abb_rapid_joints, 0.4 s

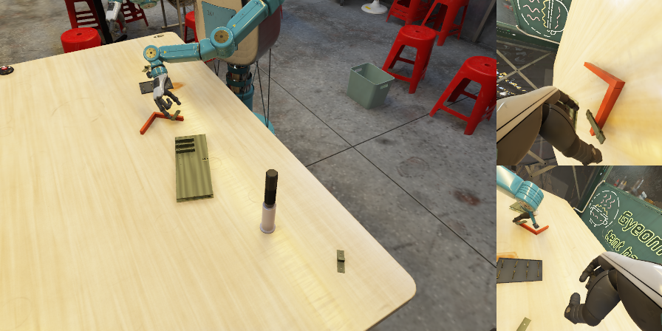R joints 19 58 9 124 71 -84 17, 447 -332 193, -5 17 -98, 97 26 0, 15, tips 17 26 106, 17 68 107, 6 44 74. L joints 72 -5 -74 50 11 -103 60, 593 110 51, -21 53 -82, -93 -38 0, 57, tips 15 2 124, 15 -95 125, 7 -44 74. Torso joints 255. Base. Camera 1319 995 833, -58 -41 -71, -58 82 1
T_ROB_R: MoveAbsJ [18.9,58.1,8.7,124.0,70.8,-83.6,17.1], vmax, fine, tool0;
T_ROB_R: g_MoveTo 14.8;
T_ROB_R: Set_thumb [17.4,26.0,105.9];
T_ROB_R: Set_index [17.3,67.9,107.5];
T_ROB_R: Set_middle [6.5,43.7,74.3];
T_ROB_L: MoveAbsJ [71.7,-5.5,-74.2,49.9,11.1,-103.1,59.5], vmax, fine, tool0;
T_ROB_L: g_MoveTo 56.6;
T_ROB_L: Set_thumb [15.1,1.9,124.3];
T_ROB_L: Set_index [15.1,-95.4,125.4];
T_ROB_L: Set_middle [6.7,-44.0,74.2];
Set_torso [254.9];
Set_base [0.0,0.0,0.0];

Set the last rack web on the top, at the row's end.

T_ROB_R: Set_thumb [17.4,25.8,105.9];
T_ROB_R: Set_index [17.0,68.0,107.7];
T_ROB_R: Set_middle [6.5,43.8,73.6];
T_ROB_L: MoveAbsJ [71.6,-6.2,-77.9,46.4,14.1,-99.3,61.3], vmax, fine, tool0;
T_ROB_L: g_MoveTo 56.4;
T_ROB_L: Set_thumb [15.0,1.3,124.2];
T_ROB_L: Set_index [15.0,-95.7,125.3];
T_ROB_L: Set_middle [6.7,-44.0,74.3];
Set_base [0.0,0.2,0.0];
